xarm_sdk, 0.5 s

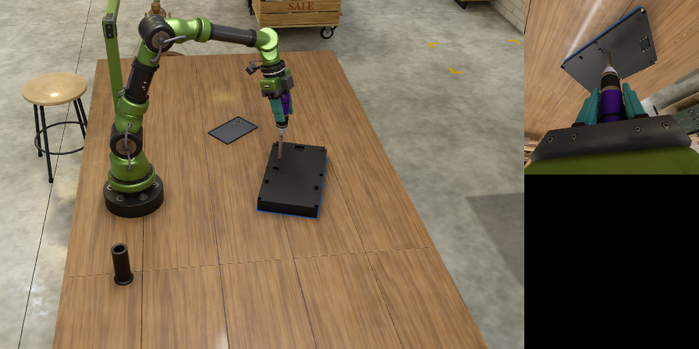R 440 62 988, 23 -18 -96, 62 78 0, 39. Camera 143 -1389 1902, 13 78 -61, 99 -14 3
arm.set_servo_cartesian([440.3, 61.6, 987.7, 179.8, 17.1, 141.5])
arm.set_gripper_position(356)

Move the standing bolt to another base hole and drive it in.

arm.set_servo_cartesian([543.6, 111.7, 989.3, 179.7, 17.3, 156.3])
arm.set_gripper_position(265)
